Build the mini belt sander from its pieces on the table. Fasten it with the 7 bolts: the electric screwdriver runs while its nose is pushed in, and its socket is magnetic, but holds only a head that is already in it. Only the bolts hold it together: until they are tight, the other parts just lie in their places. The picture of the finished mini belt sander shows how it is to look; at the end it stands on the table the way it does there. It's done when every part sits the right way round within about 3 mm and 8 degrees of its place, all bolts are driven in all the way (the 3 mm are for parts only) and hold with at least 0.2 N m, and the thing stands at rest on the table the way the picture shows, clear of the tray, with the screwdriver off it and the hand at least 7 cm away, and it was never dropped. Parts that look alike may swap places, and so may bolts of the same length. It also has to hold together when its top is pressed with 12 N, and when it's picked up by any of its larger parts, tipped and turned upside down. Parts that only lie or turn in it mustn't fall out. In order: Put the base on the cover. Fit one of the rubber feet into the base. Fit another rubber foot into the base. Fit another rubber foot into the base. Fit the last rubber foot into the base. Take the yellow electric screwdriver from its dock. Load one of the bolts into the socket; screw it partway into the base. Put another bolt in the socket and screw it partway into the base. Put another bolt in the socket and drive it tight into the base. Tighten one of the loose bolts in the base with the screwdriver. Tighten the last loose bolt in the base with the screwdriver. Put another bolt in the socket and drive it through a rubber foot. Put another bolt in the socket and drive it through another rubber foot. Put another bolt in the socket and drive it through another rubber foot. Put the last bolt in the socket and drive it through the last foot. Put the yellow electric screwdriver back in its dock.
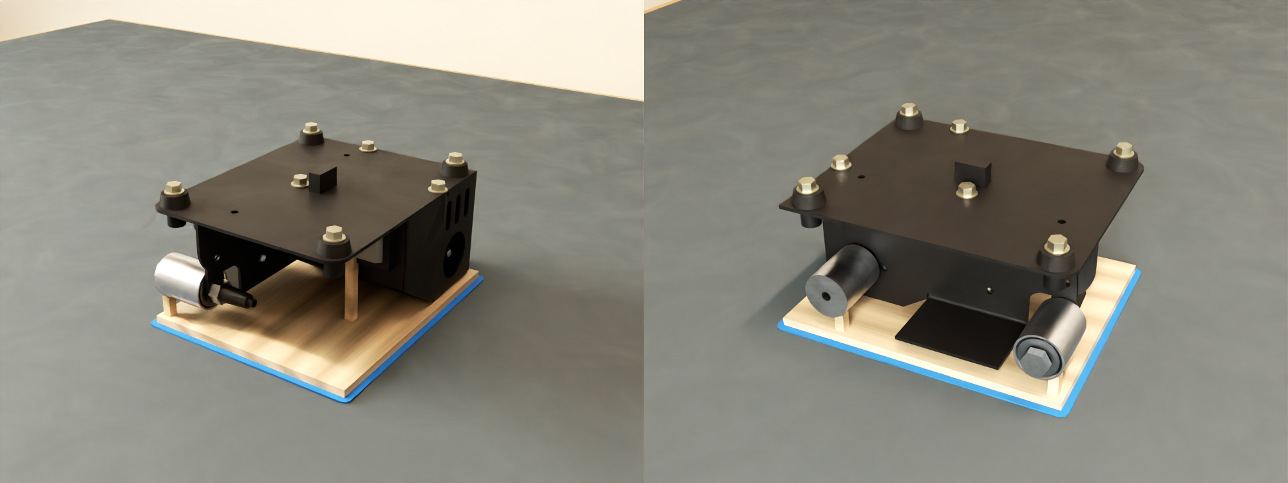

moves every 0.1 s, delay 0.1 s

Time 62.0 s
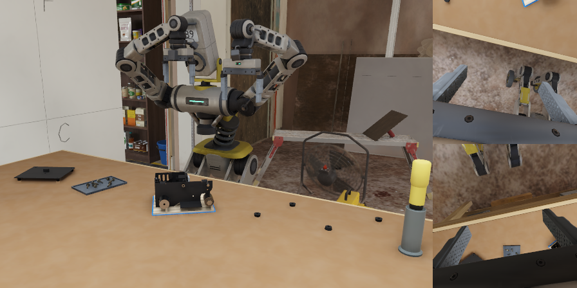C513 R465528616500600500586500449110e408506646 L521537548500600500414500551110e571500597

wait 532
R500496500 L500496500
R500490500e500490500 L500490500e500490500
R500483500e499481500 L500483500e501481500
R500477500e499476500 L500477500e501475500
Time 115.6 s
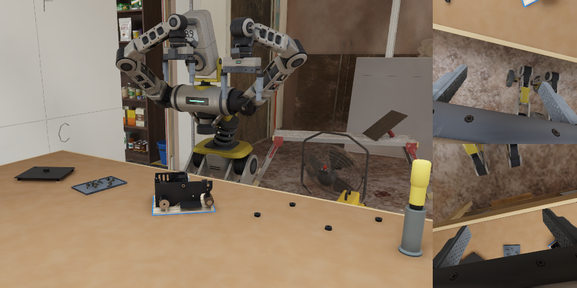C513 R465525616500600501586500449110e409504646 L521535548500600500414500551110e570499597

R500473500e499473499 L500473500e501472500
R500470500e499469499 L500470500e501469499
R500468500e498466499 L500468500e502466498
R500468500e497465497 L500468500e504464498
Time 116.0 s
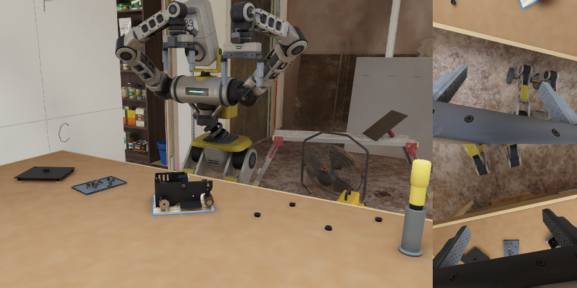C513 R465514616500600500586500449110e409493646 L521523548500600500414500551110e570487597

R500471500e495466495 L500470500e506464496
R500474500e494468493 L500474500e507466495
R500479500e493472492 L499479500e508469494
R500485500e492479491 L499486500e509475494
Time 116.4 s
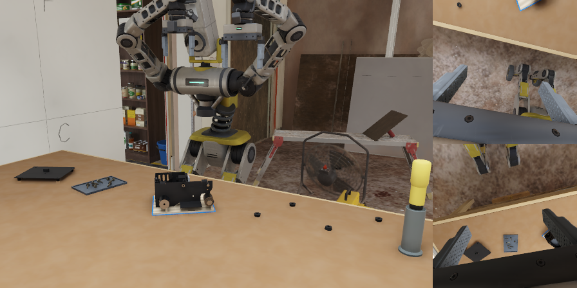C513 R465500616500600500586500449110e410480648 L521510548500600500414500551110e569476598

R500493500e493486492 L500493500e509484494
hold
hold
hold
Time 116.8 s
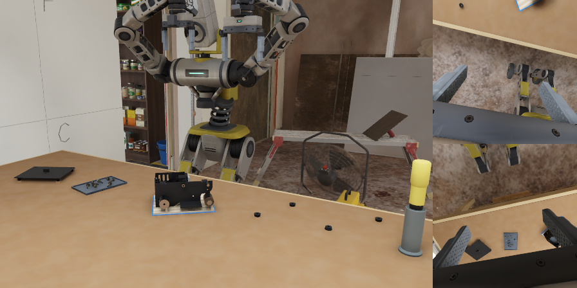C513 R465497616500600500586500449110e408475646 L521506548500600500414500551110e571469597

hold
hold
hold
R501499499 L501500500 B500500504
R503499499500499500500 L504500500500499500500 B500500511
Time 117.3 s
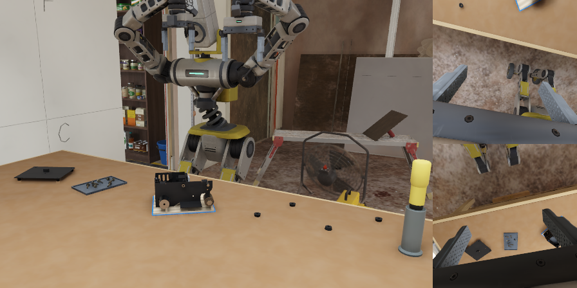C513 R465497616500600500586500449110e409475646 L521506548500600500414500551110e570470597

R505500498500498500500 L510500502500498500500 B500500519
R507500497500497500500 L514500503500497500500 B500500527
R508500497500496500500 L516499504500496500500 B500500535
R509500497500496500500 L516499505500496500500 B500500543
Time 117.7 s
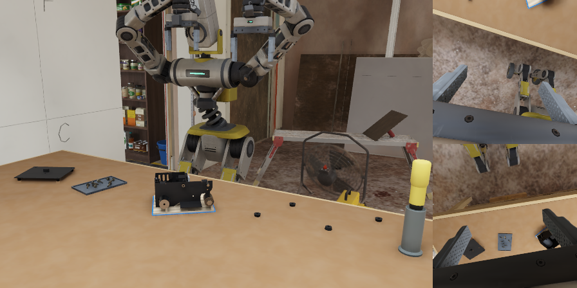C513 R470496614500600500590500456110e412475641 L532506551500600500410500544110e577471602

R508500498500497500500 L516500506500497500500 B500500550
R508500498500497500500 L514500506500497500500 B500500556
R507500499500497500500 L513500506500497500500 B500500561
R507500499500497500500 L511500506500497500500 B500500567
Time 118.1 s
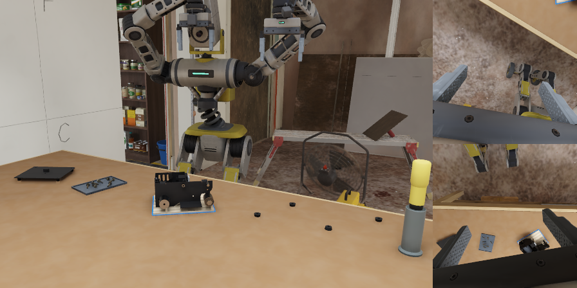C513 R484497610500600501597500475110e422475628 L557506561500600500403500524110e593473619

R506500500 L510499507 B500500571
R506499500499498500500 L509500507500498500500 B500500575
R505499500499498500500 L507500506501498500500 B500500578
R504500501500498500500 L505500505501498500500 B500500580
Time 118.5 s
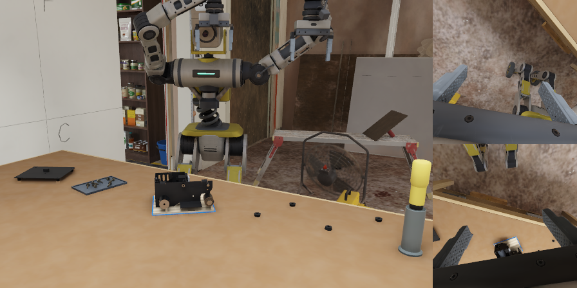C513 R502496610500600500600500500110e438475614 L585506580499600499400499499110e606476645

R502501501 L503499504 B500500581
R501500501 L502499503 B500500581
R501500500 L501500502 B500500581
B500500580
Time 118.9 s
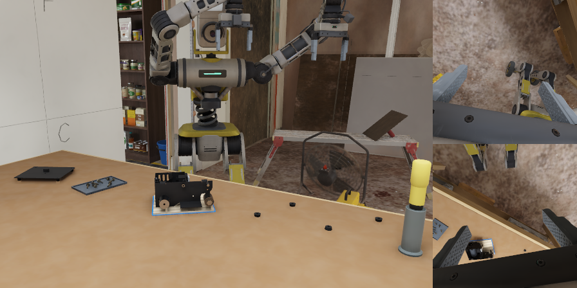C513 R520496614500600500596500527110e457475602 L608506608499600500404499473110e612477675

R499500500 L499500499 B500500577
R498500499 L498499496 B500500574
R497500498500501500500 L498499494500501499500 B500500570
R497500498 L498500493 B500500566
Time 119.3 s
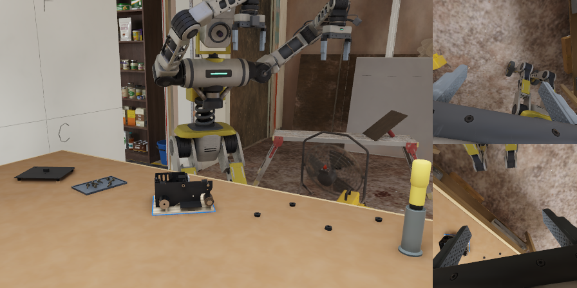C513 R534496622500600500587500549110e476475595 L621506636499600500413499451110e610476702

R496500497500502500500 L498500492500502500500 B500500560
R496500497500502500500 L497500490500503500500 B500500554
R495500496500502500500 L497500488 B500500548
R495500495500503500500 L498500488500502500500 B500500541
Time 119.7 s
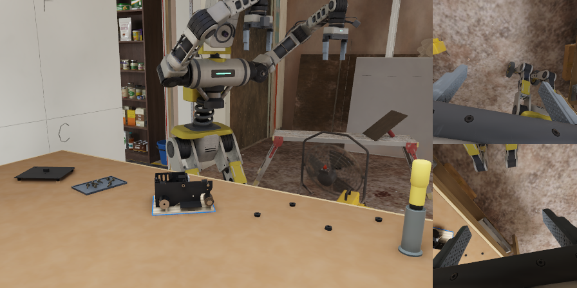C513 R543496629500600500578500562110e491475592 L627506657500600500422500438110e603475721

R495500494500503500500 L498500487500503500500 B500500533
R495500494500503500500 L498500485500504500500 B500500526
R494500494500504500500 L498500484500504500500 B500500518
R494500494500504500500 L498500483500503500500 B500500509
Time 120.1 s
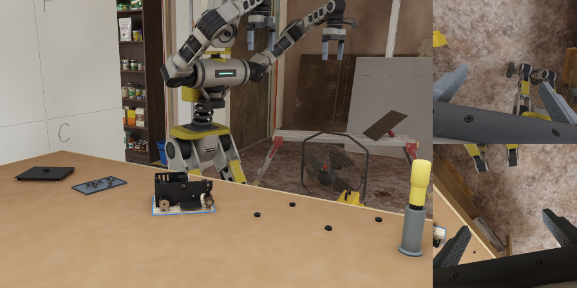C513 R546496632500600500574500567110e498475590 L628506665500600500426500433110e598472728

R494500493500503500500 L498500483500503500500 B503500502
R494500494500503500500e492498495 L498500485500503500500 B513500500
R497500495 L499500489500502500500 B528500500
R500500496501501500500 L501501493 B541500500
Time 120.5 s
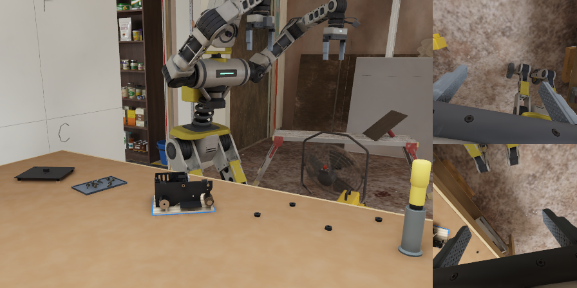C513 R545496629500600500577500564110e498475586 L628505659500600500424500435110e599470722

L502501496500501500500 B551500500
B557500500
B560500500
B558500500
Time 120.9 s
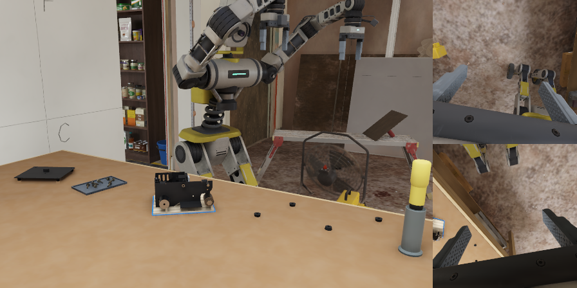C513 R558496612500600500577500564110e511475569 L642505641500600500423500437110e612470704

B553500500
B544500500
B532500500
B518500500
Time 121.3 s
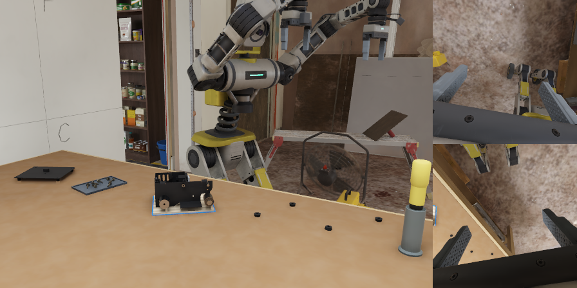C513 R573496593500600501577500564110e526475551 L657506623500600500423500437110e627470686

B506500499
R498500501499501500500 L498499499 B501500494
R497500498 L498500494500501500500 B502500486
R496500494500503500500 L498501487500503500500 B505500477
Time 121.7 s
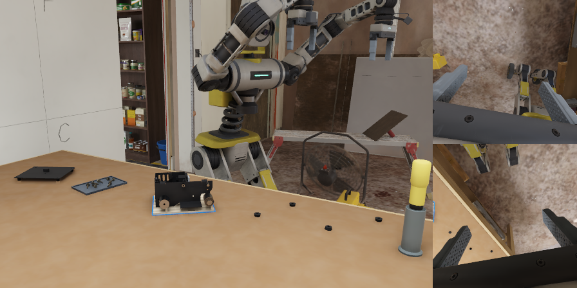C513 R576496590500600500578500563110e528475547 L659505618500600500422500437110e631469681

R494500493501504500500 L498501483500504500500 B508500469
R493500494500504500500 L497499484500503500500 B509500461
R494500495500503500500 L496500484500503500500 B511499454
R494500496500503500500 L495500485500503500500 B512499448
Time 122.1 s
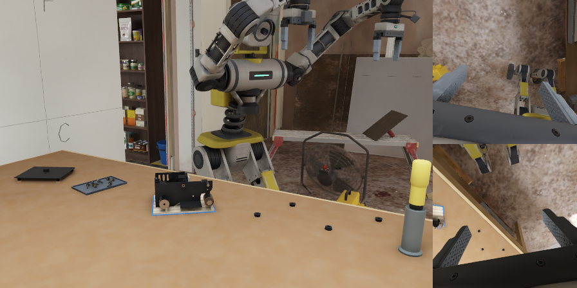C513 R570496581500600500586500551110e519475544 L657506598500600500414500448110e635468664

R493500495500503500500 L494500486500503500500 B514499442
R494500496500503500500 L495500488500503500500 B515499436
R495500498500503500500 L495500489500503500500 B516499431
R495500498 L495500490500503500500 B516499427
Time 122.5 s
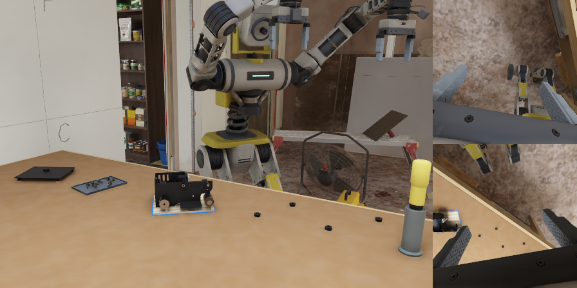C513 R560496568500600500595500531110e502475540 L648506565500600500405500469110e640467635

R495500498500502500500 L494500492 B517499423
R495500499500502500500 L494500494500502500500 B518499421
R496500499 L495500495 B518499420
R498500499500501500500 L497500496500501500500 B518499419
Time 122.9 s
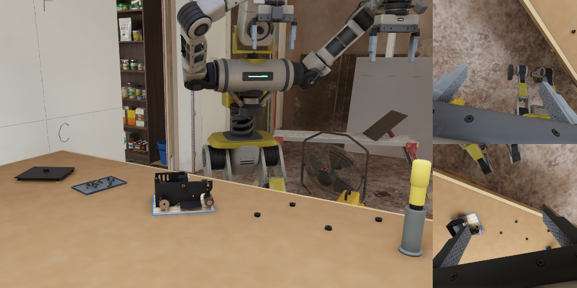C513 R544496556500600500600500505110e482476542 L628506529500600500400500495110e638466599

R498500500 L498500498 B518498419
B518498419
R500500500 L500500501 B518499421
R502500500 L502499502 B517499424
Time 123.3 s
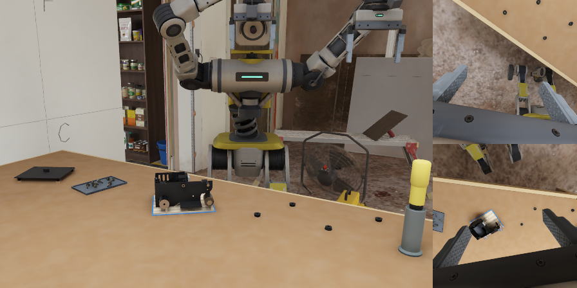C513 R526497547500600500598500479110e463476550 L601506500500600501402500521110e627466565

R504500500500499500500 L505499502499499500500 B517499428
R503499500500498500500 L506500503 B516499433
R503499499500498500500 L508501503500498500500 B514499437
R505500499500498500500 L509500503500498500500 B512499443
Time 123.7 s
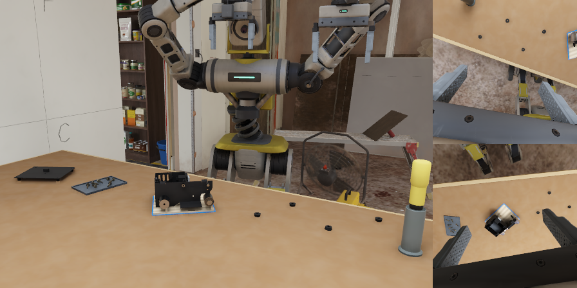C513 R511496543500600500591500459110e450476560 L574506481500600500409500541110e614466539

R505500499500498500500 L510499504500498500500 B511500449
R506500498500498500500 L512500504500497500500 B510500456
R507500497500497500500 L514501503500497500500 B509500463
R507500497500496500500 L514500503500497500500 B507500471
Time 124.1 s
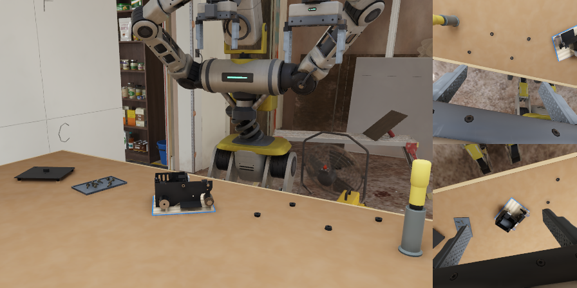C513 R501496542500600500585500447110e443476568 L556506473500600500415500552110e604467524

R507500497500497500500 L515499503500496500500 B505500479
R508500497500497500500 L516500503500496500500 B503500488
R508500497500496500500 L517500504500497500500
R508500496500496500500 L516500503500497500500
